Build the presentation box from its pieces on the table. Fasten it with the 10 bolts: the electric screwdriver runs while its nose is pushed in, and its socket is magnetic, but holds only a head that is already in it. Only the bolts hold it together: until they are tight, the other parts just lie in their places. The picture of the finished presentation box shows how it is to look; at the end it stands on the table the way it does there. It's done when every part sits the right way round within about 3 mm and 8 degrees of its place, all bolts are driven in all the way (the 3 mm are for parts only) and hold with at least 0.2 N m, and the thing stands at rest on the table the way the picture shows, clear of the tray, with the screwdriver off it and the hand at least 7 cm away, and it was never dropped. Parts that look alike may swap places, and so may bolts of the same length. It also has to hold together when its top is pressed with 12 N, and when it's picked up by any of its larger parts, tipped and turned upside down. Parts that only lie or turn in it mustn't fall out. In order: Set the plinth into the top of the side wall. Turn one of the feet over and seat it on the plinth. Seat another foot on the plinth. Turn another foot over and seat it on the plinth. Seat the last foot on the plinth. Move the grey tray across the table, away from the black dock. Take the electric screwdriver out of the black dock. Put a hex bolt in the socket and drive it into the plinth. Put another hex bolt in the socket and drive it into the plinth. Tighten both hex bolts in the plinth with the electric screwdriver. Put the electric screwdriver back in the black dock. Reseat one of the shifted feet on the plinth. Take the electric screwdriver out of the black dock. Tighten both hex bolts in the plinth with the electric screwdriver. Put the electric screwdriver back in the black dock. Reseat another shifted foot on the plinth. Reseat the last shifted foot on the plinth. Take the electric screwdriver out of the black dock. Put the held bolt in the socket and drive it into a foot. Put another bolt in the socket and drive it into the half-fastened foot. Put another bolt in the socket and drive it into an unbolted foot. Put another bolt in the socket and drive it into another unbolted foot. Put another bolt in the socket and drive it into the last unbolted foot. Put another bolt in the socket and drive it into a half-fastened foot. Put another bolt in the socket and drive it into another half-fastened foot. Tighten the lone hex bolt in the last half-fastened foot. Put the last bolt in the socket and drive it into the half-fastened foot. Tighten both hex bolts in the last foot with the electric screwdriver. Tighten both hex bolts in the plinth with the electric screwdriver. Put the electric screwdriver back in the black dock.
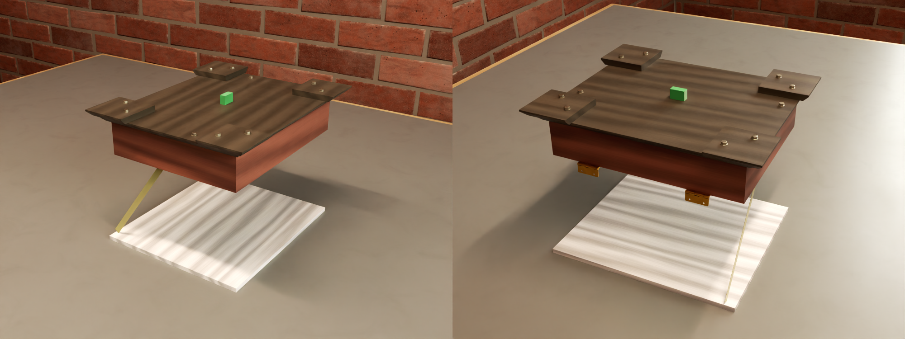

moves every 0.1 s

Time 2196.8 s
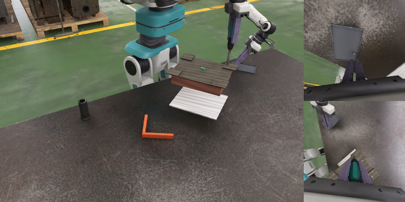C537 R589625527504600502532500405027e514572514 L624695601450586505489499401008e626618663

R500503500500448500500
R500504500500448500500
R500503500499448500500
R500503500499448500500
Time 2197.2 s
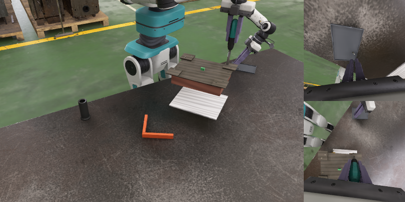C537 R589625527502600504590500456027e515573515 L624695601450586505489499401008e626618663

R500503500500449500500
R500503500500449500500
R500503500500448500500
R500503500500448500500
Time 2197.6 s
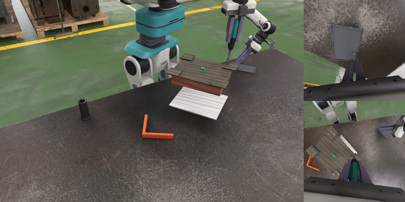C537 R589625528499600504595500532027e517574516 L624695601450586505489499401008e626618663

R500503500500448500500
R500503500500448500500
R500503500500448500500
R500503500500448500500
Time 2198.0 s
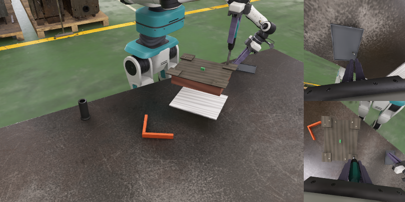C537 R589625528496600502545500589027e519574517 L624695601450586505489499401008e626618663

R500503500500462500500
R500503500500483500500
hold
hold
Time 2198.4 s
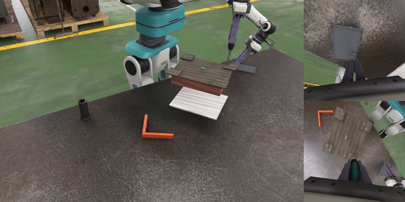C537 R589625528496600500522501598027e519574518 L624695601450586505489499401008e626618663

hold
hold
R500501500
R500499501
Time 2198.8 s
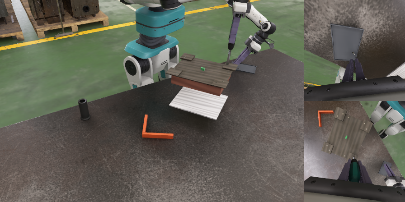C537 R589625528496600500522501598027e519574518 L624695601450586505489499401008e626618663

hold
hold
hold
hold
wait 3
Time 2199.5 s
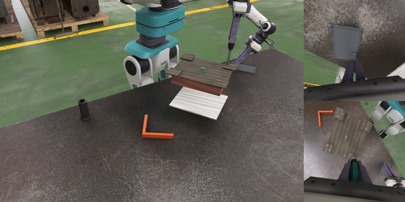C537 R589625528496600500522501598027e519574518 L624695601450586505489499401008e626618663

hold
R501500500
hold
hold
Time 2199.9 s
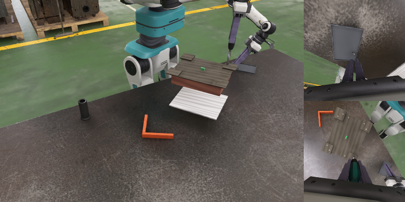C537 R589625528495600500522501598027e519574518 L624695601450586505489499401008e626618663

hold
hold
hold
hold
hold
